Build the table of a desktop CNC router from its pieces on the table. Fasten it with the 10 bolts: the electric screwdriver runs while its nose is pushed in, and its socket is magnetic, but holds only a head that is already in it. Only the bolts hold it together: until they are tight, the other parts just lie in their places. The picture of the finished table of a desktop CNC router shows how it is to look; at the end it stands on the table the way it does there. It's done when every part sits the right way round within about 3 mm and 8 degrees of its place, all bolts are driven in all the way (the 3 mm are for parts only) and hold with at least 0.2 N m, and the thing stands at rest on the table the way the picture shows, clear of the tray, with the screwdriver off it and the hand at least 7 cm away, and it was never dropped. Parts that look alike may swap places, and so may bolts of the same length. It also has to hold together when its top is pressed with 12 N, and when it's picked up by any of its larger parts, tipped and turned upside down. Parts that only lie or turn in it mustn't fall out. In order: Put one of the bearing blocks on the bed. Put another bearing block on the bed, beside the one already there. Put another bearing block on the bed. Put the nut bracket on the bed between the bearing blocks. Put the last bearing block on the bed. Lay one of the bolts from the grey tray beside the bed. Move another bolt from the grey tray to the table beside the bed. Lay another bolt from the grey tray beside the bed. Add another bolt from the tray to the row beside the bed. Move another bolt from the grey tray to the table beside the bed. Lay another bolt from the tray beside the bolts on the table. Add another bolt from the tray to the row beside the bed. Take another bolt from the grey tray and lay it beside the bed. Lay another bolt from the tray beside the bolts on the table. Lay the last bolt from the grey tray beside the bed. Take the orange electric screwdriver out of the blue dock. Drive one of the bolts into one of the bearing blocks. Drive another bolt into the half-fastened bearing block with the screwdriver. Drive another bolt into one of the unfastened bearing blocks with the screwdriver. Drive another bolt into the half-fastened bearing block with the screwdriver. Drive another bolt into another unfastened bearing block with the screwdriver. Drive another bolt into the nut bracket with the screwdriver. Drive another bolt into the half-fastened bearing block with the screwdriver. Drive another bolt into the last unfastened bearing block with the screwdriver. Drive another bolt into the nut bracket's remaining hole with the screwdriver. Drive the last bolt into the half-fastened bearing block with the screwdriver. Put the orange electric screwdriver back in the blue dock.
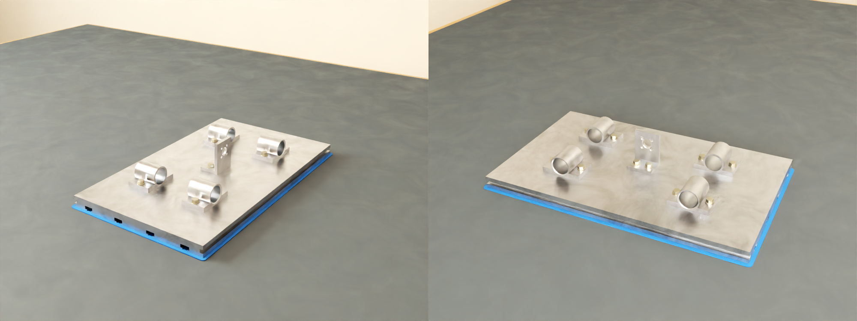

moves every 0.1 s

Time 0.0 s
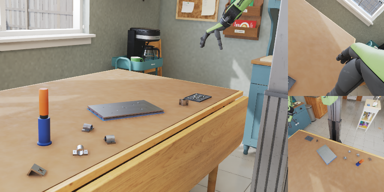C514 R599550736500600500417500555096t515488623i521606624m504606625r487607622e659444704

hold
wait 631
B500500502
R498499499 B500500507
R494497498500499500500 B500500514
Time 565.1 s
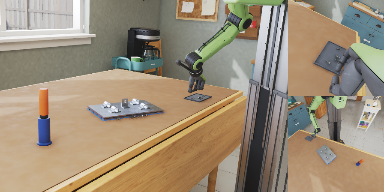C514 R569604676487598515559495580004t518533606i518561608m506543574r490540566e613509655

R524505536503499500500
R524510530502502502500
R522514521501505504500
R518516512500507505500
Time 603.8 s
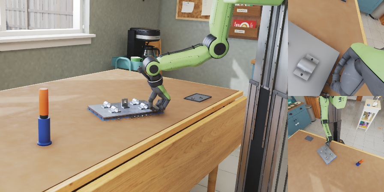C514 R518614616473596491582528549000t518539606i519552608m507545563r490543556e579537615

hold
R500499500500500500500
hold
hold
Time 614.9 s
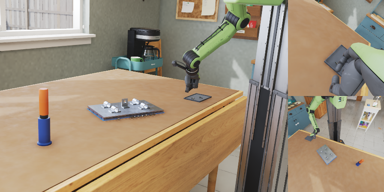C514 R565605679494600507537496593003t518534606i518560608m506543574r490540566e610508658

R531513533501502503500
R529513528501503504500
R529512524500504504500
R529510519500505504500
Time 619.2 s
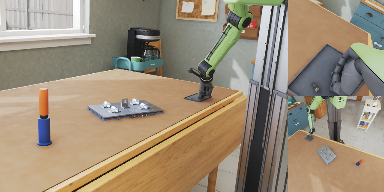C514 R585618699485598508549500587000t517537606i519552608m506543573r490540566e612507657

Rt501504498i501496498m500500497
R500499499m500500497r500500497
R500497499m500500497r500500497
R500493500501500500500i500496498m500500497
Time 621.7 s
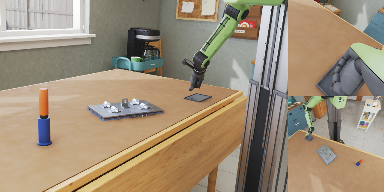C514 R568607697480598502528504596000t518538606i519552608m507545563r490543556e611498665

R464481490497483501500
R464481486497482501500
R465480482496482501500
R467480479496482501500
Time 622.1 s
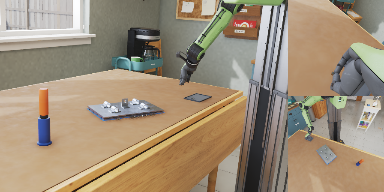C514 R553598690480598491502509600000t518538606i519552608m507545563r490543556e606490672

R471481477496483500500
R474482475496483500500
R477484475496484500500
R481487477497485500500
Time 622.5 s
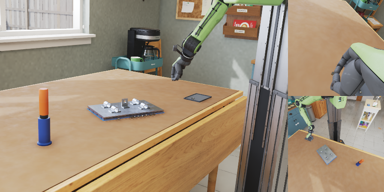C514 R543591678484597482477514596000t518538606i519552608m507545563r490543556e600483677

R484489478497487500500
R488490479497489500500
R491492481497490500500
R493493484498492500500
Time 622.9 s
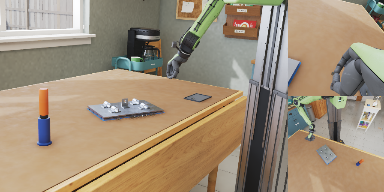C514 R539587669488596475462518591000t518538606i519552608m507545563r490543556e595479680

R496494488498494500500
R498497494
hold
R500500500500500500500
Ri501495497
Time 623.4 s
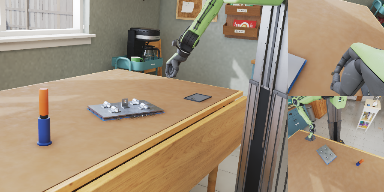C514 R538586667489596474459520589000t518538606i519552608m507545563r490543556e594478681

hold
B500500502
R498500498500499500500 B500500510
R493499495501498501500 B500500521
R488499491501496502500 B500500534
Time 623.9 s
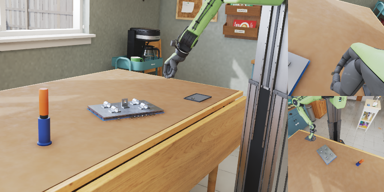C514 R534586664490596474455519587000t518538606i519551608m507545563r490543556e591479680

R485499488501495502500 B500500544
R485499486501495502500 B500500554
R486500486501495502500 B500500563
R488500486501495502500 B500500570
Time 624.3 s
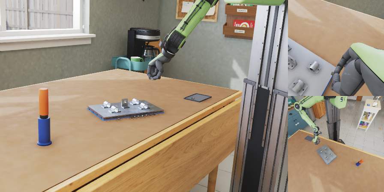C514 R514586646493596473436516575000t518538606i519551608m507545563r490543556e576485674

R491500488501496502500 B500500574
R493501490 B500500577
R495501492500498501500 B500500579
R497500494 B500500579
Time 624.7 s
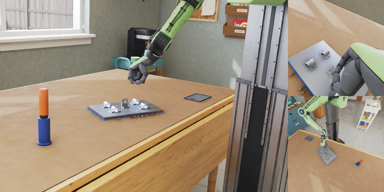C514 R495586618499596472417515555000t518538606i519551608m507545563r490543556e554490662

B500500577
R501500501500501500500 B500500572
R502500505 B500500566
R502499509500502499500 B500500559
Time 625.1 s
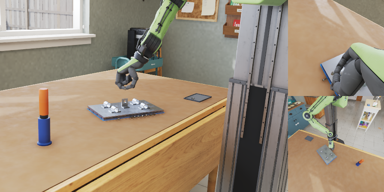C514 R486586593505596473408515536000t518538606i519551608m507545563r490543556e533490649

R502499512500503499500 B500500550
R502499515500503498500 B500500540
R503499517500504498500 B500500529
R503499518500505498500 B500500517
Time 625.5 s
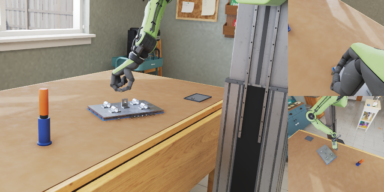C514 R483586584509596473406517528000t518538606i519551608m507545563r490543556e519484640

R503500520501505498500 B499500506
R504501519501505498500t501503499 B493500500
R503501515501504498500 B483500499
R503500510500503499500 B471500499
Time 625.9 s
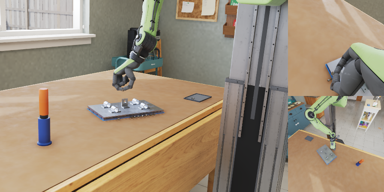C514 R485586592511596474408519534000t518538606i519551608m507545563r490543556e517478642

R503499506t500502499i501496497m500500501r500500501 B461500499
B452500499
Rm500500502r500499502 B445500500
B439500500
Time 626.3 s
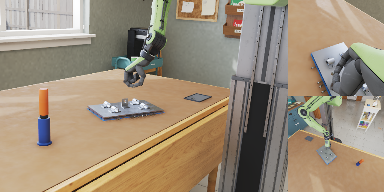C514 R495586607510596474409520536000t518538606i519551608m507545564r490543556e528478658

B435500499
B432500499
R501500501 B432500499
B434500499
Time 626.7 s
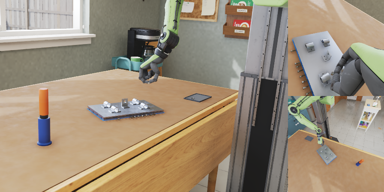C514 R511586631510596474409520536000t518538606i519551608m507545565r490542558e544478682

B437500499
B442500500
B450500500
B459500500
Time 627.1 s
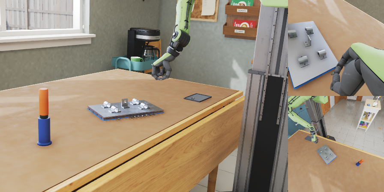C514 R526586653510596473409520536000t518538606i519551608m507545565r490542558e559478703

R499500498 B468500500
B478500500
B489500500
hold
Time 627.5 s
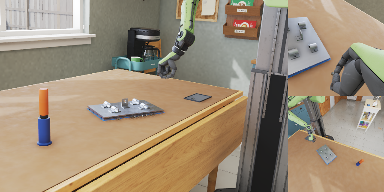C514 R534586663510596473409520536000t518538606i519551608m507545565r490542558e565478711

hold
hold
hold
hold
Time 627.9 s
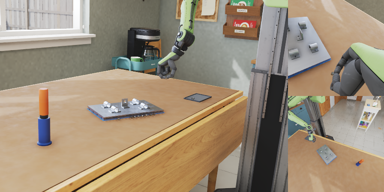C514 R533586662510596474409520536000t518538606i519551608m507545565r490542558e564478711

hold
hold
hold
hold
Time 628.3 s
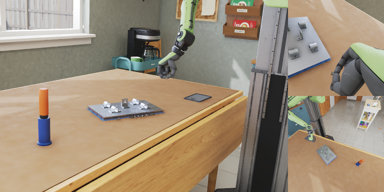C514 R533586663510596474409520536000t518538606i519551608m507545565r490542558e564478711

hold
hold
R500497500e500497500
R500490500e500490500
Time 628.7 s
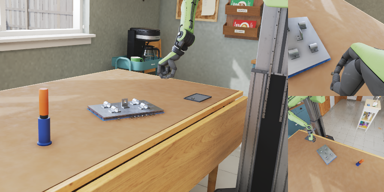C514 R533586663510596474409520536000t518538606i519551608m507545565r490542558e564477711

R500483500e500483500
R501479500e501480500
R501480500e502481500
R501486500e502487500
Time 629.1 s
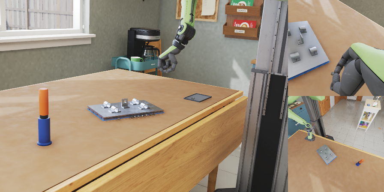C514 R533577663510596474409520536000t518538606i519551608m507545565r490542558e564469711

R500495500
hold
hold
hold
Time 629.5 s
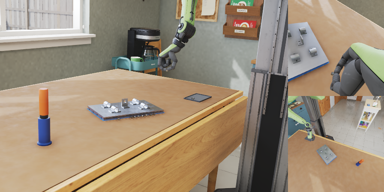C514 R533576663510596474409520536000t518538606i519551608m507545565r490542558e565468711

hold
hold
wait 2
R498500498500498501500
R494501496501496501500
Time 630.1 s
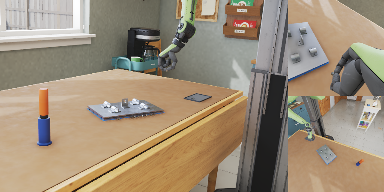C514 R533576663510596474409520536000t518538606i519551608m507545565r490542558e565468711

R491502494502494502500
R488503492503491503500
R486504489503489504500
R485505485503488504500
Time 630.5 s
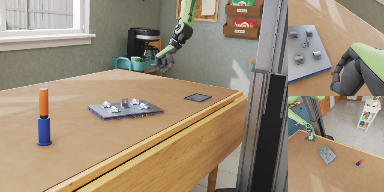C514 R529577660509597478405515526000t518538606i519551608m507545565r490542558e566473710

R485507479503487505500
R486510473502486505500
R489513467500486505500
R494516461497487504500
